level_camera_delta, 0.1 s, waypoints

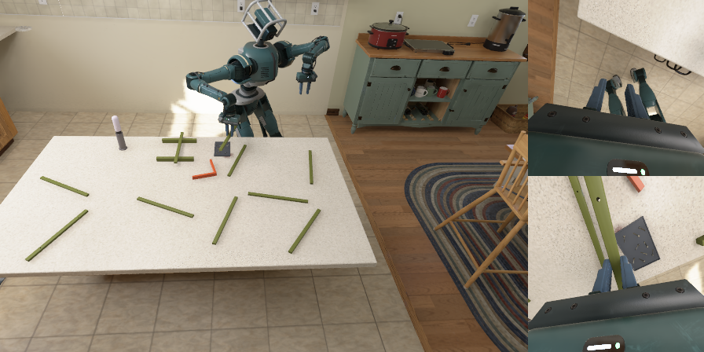R -143 1004 1573, 0 100 0, -97 0 25, 17. L 293 868 1872, 0 100 0, -97 0 -22, 34. Base. Camera 1150, 3 64 77, 100 -5 0

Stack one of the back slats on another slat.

R521540475500500500483 L501500501500500500500 B500500500
